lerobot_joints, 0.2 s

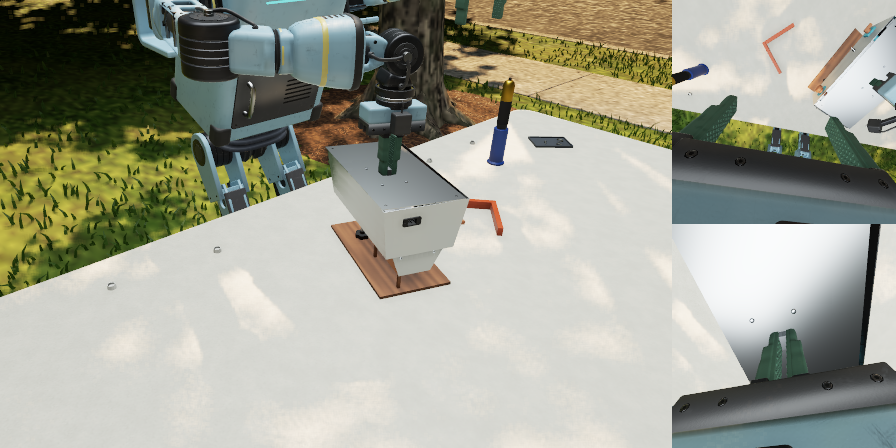R joints 108 22 -91 84 86 -90 -96, 539 -101 204, 1 -5 -100, 36 93 -4, 8. L joints 123 29 -71 84 99 -116 59, 509 169 442, -1 -1 -100, 0 -100 1, 110. Torso joints 458. Base. Camera 1162 -787 620, -64 58 -51, 66 75 1
{"right_j1.pos": 108.1, "right_j2.pos": 21.9, "right_j3.pos": -91.2, "right_j4.pos": 84.0, "right_j5.pos": 86.2, "right_j6.pos": -89.9, "right_j7.pos": -96.5, "right_grip.pos": 7, "left_j1.pos": 122.8, "left_j2.pos": 29.1, "left_j3.pos": -71.3, "left_j4.pos": 83.7, "left_j5.pos": 99.3, "left_j6.pos": -115.6, "left_j7.pos": 58.6, "left_grip.pos": 100, "t1.pos": 458.4, "forward.pos": 0.0, "left.pos": 0.0, "turn_left.pos": 0.0}

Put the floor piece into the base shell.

{"right_j1.pos": 108.4, "right_j2.pos": 21.7, "right_j3.pos": -91.3, "right_j4.pos": 84.5, "right_j5.pos": 85.9, "right_j6.pos": -90.1, "right_j7.pos": -95.9, "right_grip.pos": 0, "left_j1.pos": 122.8, "left_j2.pos": 29.1, "left_j3.pos": -71.3, "left_j4.pos": 83.8, "left_j5.pos": 99.3, "left_j6.pos": -115.6, "left_j7.pos": 58.7, "left_grip.pos": 100, "t1.pos": 458.6, "forward.pos": 0.0, "left.pos": 0.0, "turn_left.pos": 0.0}
